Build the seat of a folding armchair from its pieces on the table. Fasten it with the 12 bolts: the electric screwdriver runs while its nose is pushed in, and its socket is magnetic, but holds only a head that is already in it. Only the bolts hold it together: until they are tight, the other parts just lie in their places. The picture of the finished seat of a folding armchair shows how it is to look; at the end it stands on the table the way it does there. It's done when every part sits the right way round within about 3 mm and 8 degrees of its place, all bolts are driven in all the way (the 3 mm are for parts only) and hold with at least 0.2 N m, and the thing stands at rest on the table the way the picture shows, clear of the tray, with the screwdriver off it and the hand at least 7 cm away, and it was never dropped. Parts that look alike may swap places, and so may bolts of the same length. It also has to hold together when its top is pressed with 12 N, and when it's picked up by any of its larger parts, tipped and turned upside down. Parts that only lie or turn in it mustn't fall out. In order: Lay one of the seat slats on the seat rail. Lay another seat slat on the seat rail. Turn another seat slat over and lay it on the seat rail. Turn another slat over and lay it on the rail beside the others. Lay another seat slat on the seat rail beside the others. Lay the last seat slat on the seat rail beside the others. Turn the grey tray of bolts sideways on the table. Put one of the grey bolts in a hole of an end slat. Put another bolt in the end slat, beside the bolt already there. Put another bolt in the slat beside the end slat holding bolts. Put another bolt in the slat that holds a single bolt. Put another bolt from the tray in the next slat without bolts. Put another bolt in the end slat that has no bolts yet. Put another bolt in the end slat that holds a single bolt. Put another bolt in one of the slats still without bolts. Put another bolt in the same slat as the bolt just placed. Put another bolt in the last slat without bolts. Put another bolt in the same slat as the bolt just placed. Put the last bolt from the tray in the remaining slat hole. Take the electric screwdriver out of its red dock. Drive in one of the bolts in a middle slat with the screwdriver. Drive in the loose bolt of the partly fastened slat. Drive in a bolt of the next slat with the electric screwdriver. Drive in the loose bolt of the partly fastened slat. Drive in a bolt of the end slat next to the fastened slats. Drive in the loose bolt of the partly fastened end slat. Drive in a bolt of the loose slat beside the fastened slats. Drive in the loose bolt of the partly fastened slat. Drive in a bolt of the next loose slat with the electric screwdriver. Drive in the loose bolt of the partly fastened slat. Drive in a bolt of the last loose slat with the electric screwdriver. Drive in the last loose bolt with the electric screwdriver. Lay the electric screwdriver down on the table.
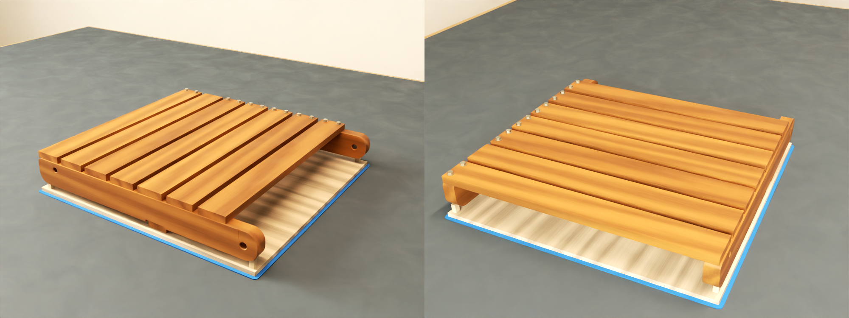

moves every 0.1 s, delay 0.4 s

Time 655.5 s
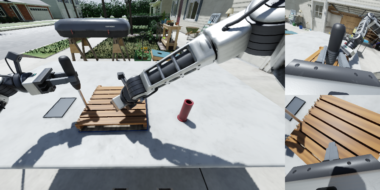C540 R473588333455578543569500573000e557504299 L437548335594503535535500406034e385573249 E500540

L500505501
L500505501
L500505500
L499506500
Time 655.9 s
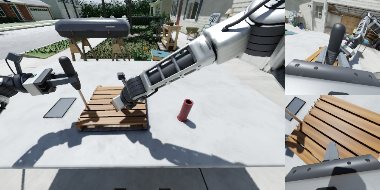C540 R473588333455578543569500573000e557504299 L437549335594502535535500406034e385574249 E500540

hold
L500506501
L500506501
L500506501
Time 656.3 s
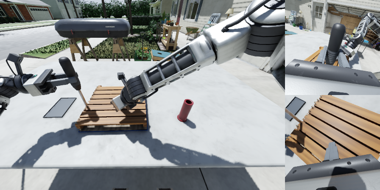C540 R473588333455578543569500573000e557504299 L437549335594502535535500406034e385574249 E500540

hold
hold
hold
hold
